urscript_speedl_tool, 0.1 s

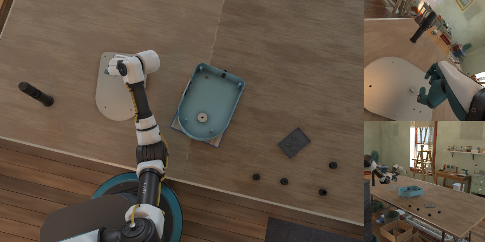R -235 1154 405, -8 99 10, -99 -9 14, 13, tips 17 27 107, 17 67 108, 6 43 74, -10 40 66, -22 39 60. Base. Camera 1259, 0 98 19, 100 0 0

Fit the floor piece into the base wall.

speedl(in_tool([0.008, -0.002, 0.039, 0.00, 0.00, 0.00]), a=5)
rq_move(221)
set_thumb([0.000, 0.000, 0.000])
set_index([0.000, 0.000, 0.000])
set_middle([0.000, 0.000, 0.000])
set_ring([0.000, 0.000, 0.000])
set_little([0.000, 0.000, 0.000])
set_base([0.000, 0.000, 0.00])
